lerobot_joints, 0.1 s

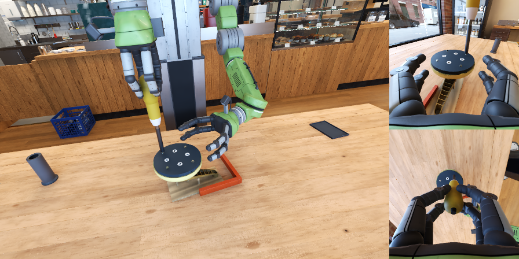R joints -10 7 78 22 52 -136 -111, 568 -107 302, -1 2 -100, -99 13 1, 8, tips 19 -12 145, 18 12 144, -18 11 144, -18 -12 144. L joints 2 0 21 42 118 -73 -8, 555 -10 134, 49 -86 -11, -87 -50 0, 110, tips 19 63 147, 18 -63 147, -18 -62 147, -18 62 147. Torso joints 820. Base. Camera 971 -53 437, -84 8 -53, 14 99 -7
{"right_j1.pos": -10.1, "right_j2.pos": 7.2, "right_j3.pos": 77.7, "right_j4.pos": 22.1, "right_j5.pos": 52.2, "right_j6.pos": -136.1, "right_j7.pos": -110.9, "right_grip.pos": 6, "right_thumb_x.pos": 18.6, "right_thumb_y.pos": -12.2, "right_thumb_z.pos": 144.8, "right_index_x.pos": 18.4, "right_index_y.pos": 12.0, "right_index_z.pos": 143.8, "right_middle_x.pos": -18.4, "right_middle_y.pos": 11.1, "right_middle_z.pos": 144.1, "right_ring_x.pos": -18.4, "right_ring_y.pos": -12.2, "right_ring_z.pos": 144.1, "left_j1.pos": 1.7, "left_j2.pos": 0.4, "left_j3.pos": 20.7, "left_j4.pos": 41.6, "left_j5.pos": 118.5, "left_j6.pos": -73.1, "left_j7.pos": -7.6, "left_grip.pos": 87, "left_thumb_x.pos": 18.5, "left_thumb_y.pos": 62.8, "left_thumb_z.pos": 146.7, "left_index_x.pos": 18.4, "left_index_y.pos": -62.7, "left_index_z.pos": 146.8, "left_middle_x.pos": -18.4, "left_middle_y.pos": -62.5, "left_middle_z.pos": 147.1, "left_ring_x.pos": -18.4, "left_ring_y.pos": 62.4, "left_ring_z.pos": 146.8, "t1.pos": 820.1, "forward.pos": 0.0, "left.pos": 0.0, "turn_left.pos": 0.0}

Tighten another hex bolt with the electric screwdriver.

{"right_j1.pos": -10.0, "right_j2.pos": 7.3, "right_j3.pos": 76.8, "right_j4.pos": 22.4, "right_j5.pos": 51.8, "right_j6.pos": -135.5, "right_j7.pos": -111.5, "right_grip.pos": 0, "right_thumb_x.pos": 16.6, "right_thumb_y.pos": 0.8, "right_thumb_z.pos": 138.8, "right_index_x.pos": 25.4, "right_index_y.pos": -9.0, "right_index_z.pos": 132.8, "right_middle_x.pos": -11.4, "right_middle_y.pos": -7.7, "right_middle_z.pos": 134.3, "right_ring_x.pos": -11.4, "right_ring_y.pos": 9.7, "right_ring_z.pos": 132.1, "left_j1.pos": 1.7, "left_j2.pos": 0.6, "left_j3.pos": 20.6, "left_j4.pos": 41.4, "left_j5.pos": 118.4, "left_j6.pos": -73.0, "left_j7.pos": -7.6, "left_grip.pos": 87, "left_thumb_x.pos": 18.5, "left_thumb_y.pos": 62.9, "left_thumb_z.pos": 146.7, "left_index_x.pos": 18.4, "left_index_y.pos": -63.3, "left_index_z.pos": 146.9, "left_middle_x.pos": -18.4, "left_middle_y.pos": -62.8, "left_middle_z.pos": 147.0, "left_ring_x.pos": -18.4, "left_ring_y.pos": 62.8, "left_ring_z.pos": 146.7, "t1.pos": 819.8, "forward.pos": 0.0, "left.pos": -0.1, "turn_left.pos": 0.0}
